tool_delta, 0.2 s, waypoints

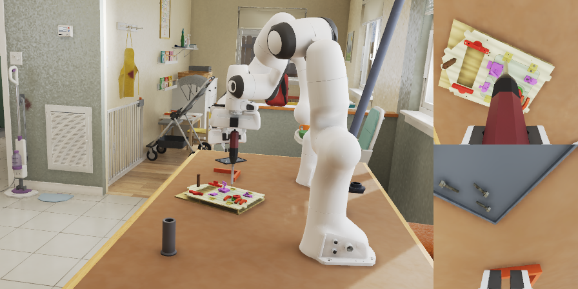R 78 509 2194, 7 94 -34, 97 -14 -19, 8. L 86 337 1704, 0 100 0, 99 0 -16, 34. Camera 590, 1 22 98, 100 -4 0

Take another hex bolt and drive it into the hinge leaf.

R530502495503512472510 L500500499500500500466
